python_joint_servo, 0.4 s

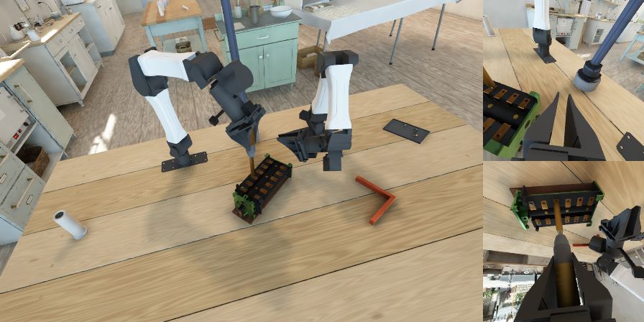R joints 46 -6 92 57 89 -1, 299 -51 221, 41 44 -80, -74 68 0, 30. L joints 17 19 123 80 27 41, 194 85 127, -56 -76 -33, -79 61 -5, 16. Camera 820 -148 682, -70 9 -70, 23 97 -11
right.servo_j([0.802, -0.104, 1.614, 0.987, 1.556, -0.020])
right.gripper.move(0.030)
left.servo_j([0.305, 0.330, 2.155, 1.402, 0.473, 0.712])
left.gripper.move(0.016)

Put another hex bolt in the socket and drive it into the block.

right.servo_j([0.802, -0.103, 1.615, 0.985, 1.556, -0.020])
right.gripper.move(0.025)
